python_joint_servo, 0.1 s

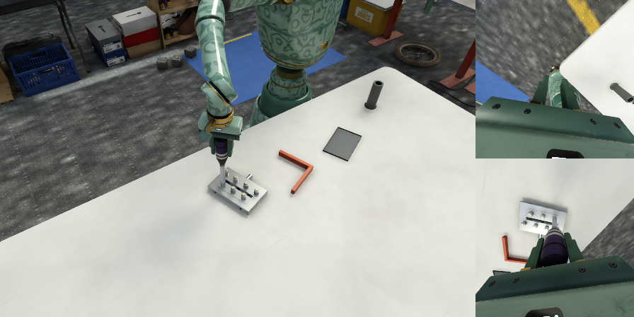R joints 23 103 -50 64 141 -79 43, 265 -738 185, 0 0 -100, -87 -50 0, 37. L joints 61 70 -40 119 141 -140 115, 399 362 266, 0 0 -100, 30 -95 0, 24. Torso joints 322. Base. Camera 758 -1227 911, -45 51 -74, 75 66 0
right.servo_j([0.404, 1.799, -0.870, 1.123, 2.454, -1.384, 0.759])
right.gripper.move(0.037)
left.servo_j([1.068, 1.215, -0.704, 2.080, 2.454, -2.447, 2.009])
left.gripper.move(0.024)
torso.move(0.322)
base.move(0.000, 0.000, 0.000)

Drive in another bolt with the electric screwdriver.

right.servo_j([0.405, 1.801, -0.870, 1.120, 2.460, -1.391, 0.756])
right.gripper.move(0.027)
left.servo_j([1.072, 1.214, -0.707, 2.080, 2.456, -2.450, 2.013])
